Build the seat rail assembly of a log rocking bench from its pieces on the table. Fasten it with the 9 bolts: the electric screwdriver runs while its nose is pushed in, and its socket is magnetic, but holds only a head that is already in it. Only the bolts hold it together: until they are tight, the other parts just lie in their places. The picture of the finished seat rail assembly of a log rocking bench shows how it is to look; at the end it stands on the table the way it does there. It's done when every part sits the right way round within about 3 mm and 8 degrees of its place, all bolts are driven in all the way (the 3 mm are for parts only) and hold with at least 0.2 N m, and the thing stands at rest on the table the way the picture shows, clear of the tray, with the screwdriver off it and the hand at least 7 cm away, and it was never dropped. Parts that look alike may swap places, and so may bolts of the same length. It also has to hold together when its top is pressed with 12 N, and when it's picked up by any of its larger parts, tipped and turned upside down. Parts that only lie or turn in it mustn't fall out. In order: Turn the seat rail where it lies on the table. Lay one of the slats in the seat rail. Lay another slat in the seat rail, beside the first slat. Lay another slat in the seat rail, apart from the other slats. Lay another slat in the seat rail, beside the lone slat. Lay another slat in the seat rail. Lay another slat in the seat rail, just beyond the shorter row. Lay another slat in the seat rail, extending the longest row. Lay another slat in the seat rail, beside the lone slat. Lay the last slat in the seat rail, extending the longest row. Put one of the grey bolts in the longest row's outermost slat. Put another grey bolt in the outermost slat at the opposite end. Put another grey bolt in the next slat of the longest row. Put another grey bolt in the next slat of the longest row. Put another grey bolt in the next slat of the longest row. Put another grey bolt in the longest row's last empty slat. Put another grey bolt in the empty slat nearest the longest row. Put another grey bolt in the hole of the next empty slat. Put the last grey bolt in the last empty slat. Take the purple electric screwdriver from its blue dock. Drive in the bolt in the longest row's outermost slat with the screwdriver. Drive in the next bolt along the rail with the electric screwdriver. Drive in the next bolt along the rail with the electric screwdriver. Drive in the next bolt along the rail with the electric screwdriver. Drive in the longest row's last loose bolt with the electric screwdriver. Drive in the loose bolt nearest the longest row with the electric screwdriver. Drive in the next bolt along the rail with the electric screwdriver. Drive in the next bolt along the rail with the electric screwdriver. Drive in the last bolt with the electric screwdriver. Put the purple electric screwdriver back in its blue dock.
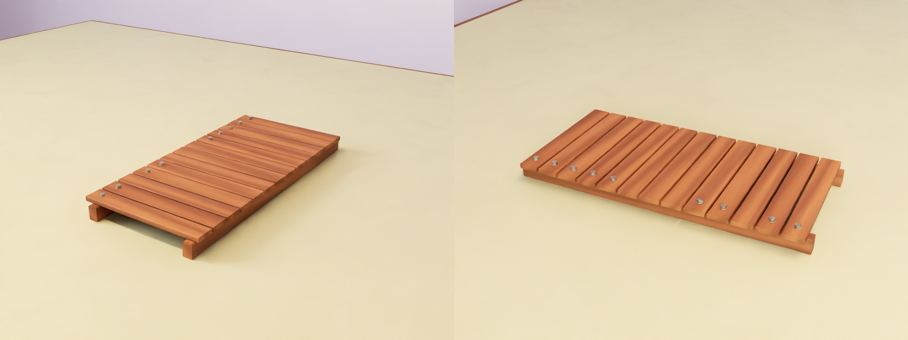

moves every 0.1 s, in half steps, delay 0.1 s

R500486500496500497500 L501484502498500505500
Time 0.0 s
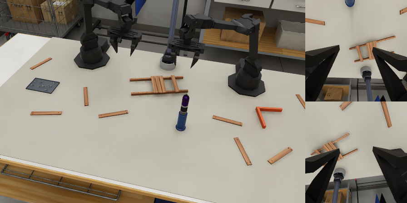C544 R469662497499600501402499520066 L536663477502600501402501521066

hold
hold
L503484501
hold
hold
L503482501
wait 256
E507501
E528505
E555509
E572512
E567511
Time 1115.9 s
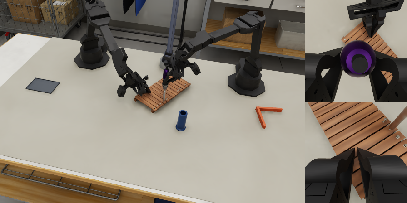C544 R501717492563576516531494405004 L516687477457590499495499600029

hold
hold
hold
R496516504500498504500
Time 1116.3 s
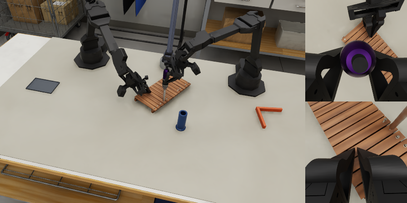C544 R501717492563576516531494405004 L516687477457590499495499600029

R504490498496498500500 L496494498500500502500
R509460491493498495500 L496500496500500500500
R514452495493500495500 L498506496
R518448502 L498508496500500498500
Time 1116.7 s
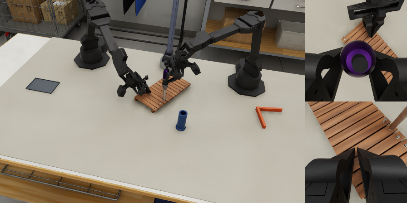C544 R501717492563576516532494405004 L516688477457590499495499600029

R525450511 L500508498
R530456519
R526480519 L500506498
R520500514498500496500
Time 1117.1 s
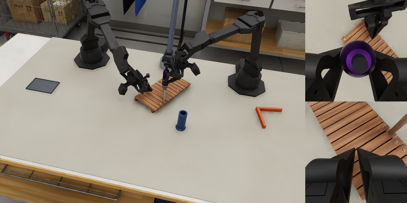C544 R503715494563576516532494405004 L516688477458591499495499600029

R513504507
R506504503
R502508502500500500500
R500508504500500502500 L498508500
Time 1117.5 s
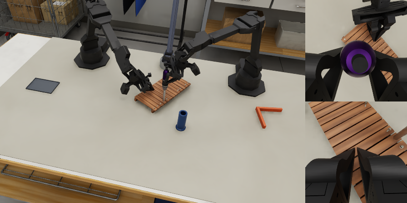C544 R505716496564575516532493405004 L516688477458591499495499600029

R500512504500500504500
R498516504500498504500
R497520506
R495522507501496506500
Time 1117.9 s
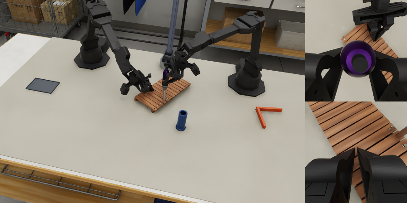C544 R504717496563576516531494405004 L516688477458591499495499600029

hold
hold
hold
L500504500
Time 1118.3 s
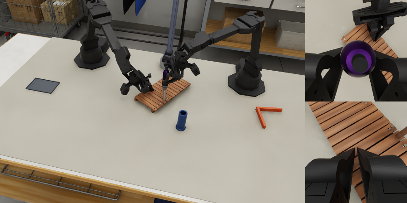C544 R504717496563576516531494405004 L516688477458591499495499600029

hold
L500506500
hold
hold
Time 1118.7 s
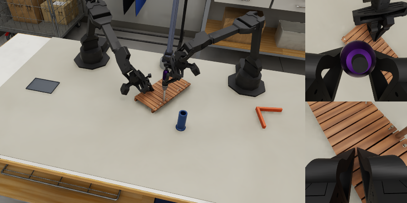C544 R504717496563576516531494405004 L516688477458591499495499600029

L500508500
hold
L500508500500500498500
L500508500
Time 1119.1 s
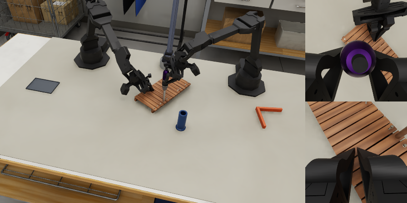C544 R504717496563576516532494405004 L516689477458591499495499600029

hold
hold
L500508500
L498508498
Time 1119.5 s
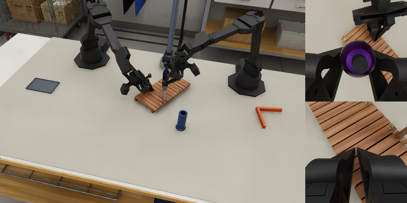C544 R504717496563576516532494405004 L516689477458591499494499600029

L500508498
L500508498
hold
hold
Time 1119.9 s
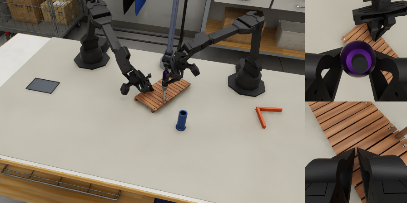C544 R504717496563576516532494405004 L516689477458591499494499600029

L500508498
L500508500500502498500
hold
L500508500500504498500
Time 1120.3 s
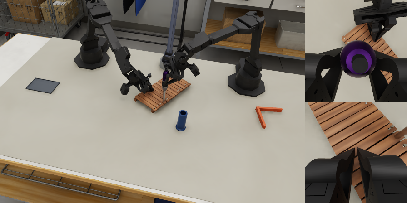C544 R504717496563576516532494405004 L516689477458591499494499600029

hold
L500508500
hold
L500508498
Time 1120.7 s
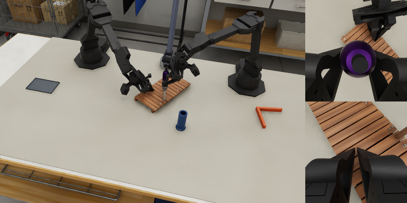C544 R504717496563576516532494405004 L516689477458591499495499600029

hold
hold
hold
L498510500
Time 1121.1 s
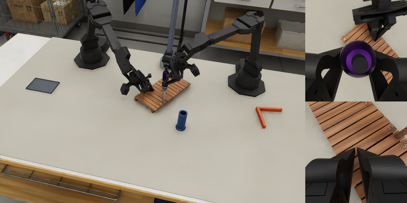C544 R504717496563576516532494405004 L516690477458591499495499600029

hold
hold
hold
hold
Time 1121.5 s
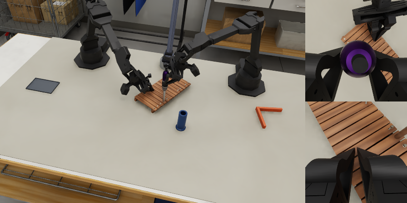C544 R504717496563576516532494405004 L516690477458591499495499600029

hold
hold
hold
hold
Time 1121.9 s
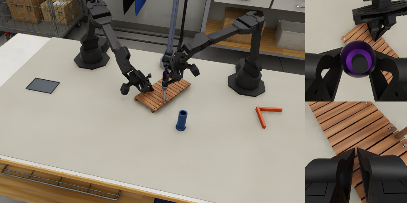C544 R504717496563576516532494405004 L516690477458591499495499600029

hold
hold
hold
hold
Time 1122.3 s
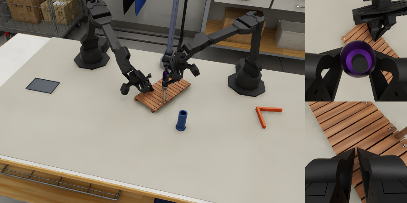C544 R504717496563576516532494405004 L516690477458591499495499600029

hold
hold
hold
hold
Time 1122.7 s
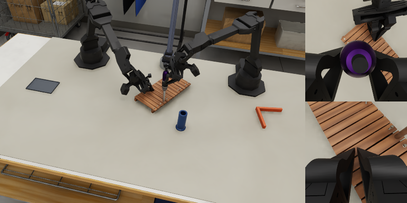C544 R504717496563576516532494405004 L516690477458591499495499600029

hold
hold
hold
hold
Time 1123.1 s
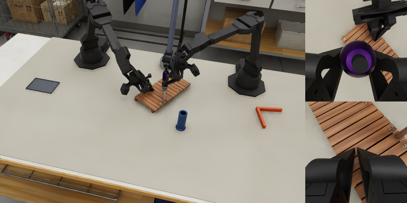C544 R504717496563576516532494405004 L516690477458591499495499600029

hold
hold
hold
hold
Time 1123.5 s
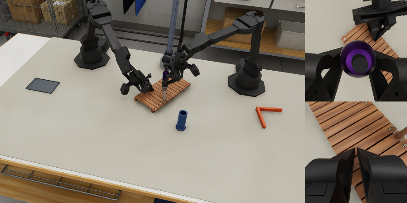C544 R504717496563576516532494405004 L516690477458591499495499600029

hold
hold
hold
hold
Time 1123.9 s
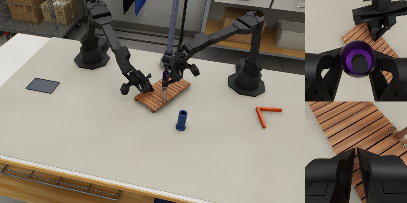C544 R504717496563576516532494405004 L516690477458591499495499600029

hold
hold
hold
hold
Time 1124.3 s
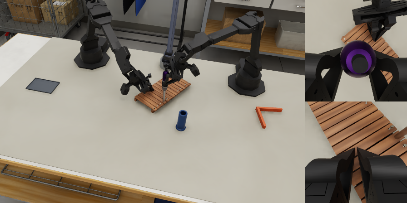C544 R504717496563576516532494405004 L516690477458591499495499600029

hold
hold
hold
hold
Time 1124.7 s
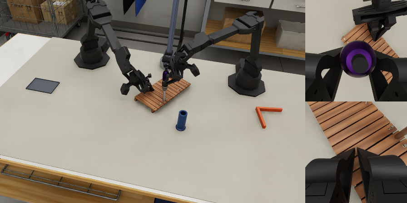C544 R504717496563576516532494405004 L516690477458591499495499600029

hold
hold
hold
hold
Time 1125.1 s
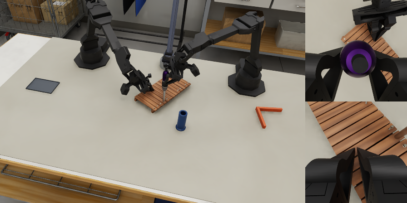C544 R504717496563576516532494405004 L516690477458591499495499600029

hold
hold
hold
hold
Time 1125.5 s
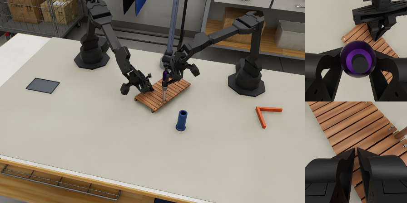C544 R504717496563576516532494405004 L516690477458591499495499600029

hold
hold
hold
hold
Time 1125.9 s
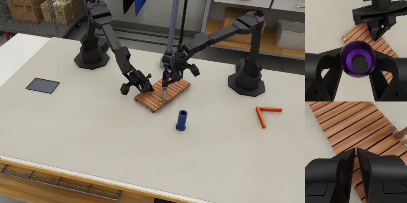C544 R504717496563576516532494405004 L516690477458591499495499600029

hold
hold
hold
L498504500
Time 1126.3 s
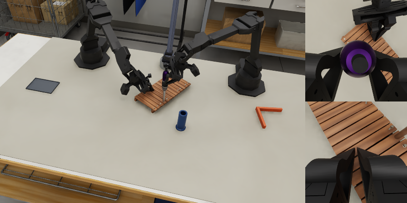C544 R504717496563576516532494405004 L516690477458591499495499600029

L494478497498500504500
L491452495495500511500
L491438495
L492430497
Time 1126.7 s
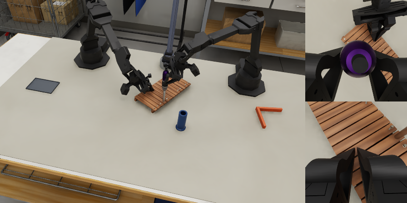C544 R504717496563576516532494405004 L516689477458591499494498600029

L494420499493500513500
L498416502
L507416511
L514422521495500511500
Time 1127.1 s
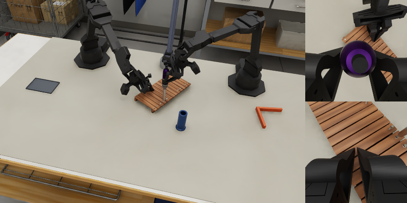C544 R504717496563576516532494405004 L516685477458591499494499600029

L517434526495500511500
L519454530495500511500
L515466525
L508470517
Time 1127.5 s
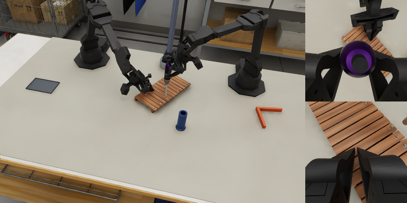C544 R504717496563576516532494405004 L519681481457590498494499600029

hold
hold
hold
hold
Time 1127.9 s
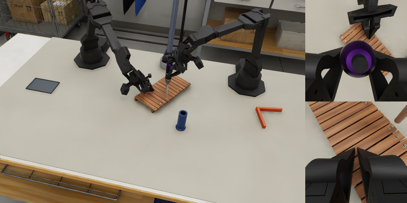C544 R504717496563576516532494405004 L520682482457590498494500600029

hold
hold
hold
hold
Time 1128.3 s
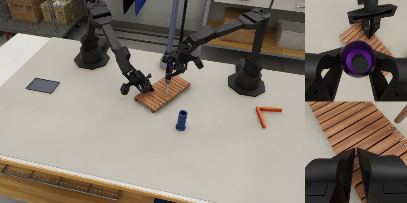C544 R504717496563576516532494405004 L520682482457590498494500600029

hold
hold
hold
hold
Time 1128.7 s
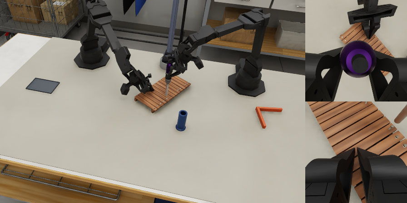C544 R504717496563576516532494405004 L520682482457590498494500600029

hold
hold
hold
hold
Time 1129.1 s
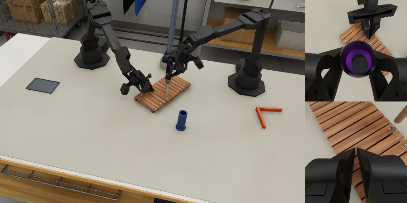C544 R504717496563576516532494405004 L520682482457590498494500600029

hold
hold
hold
hold
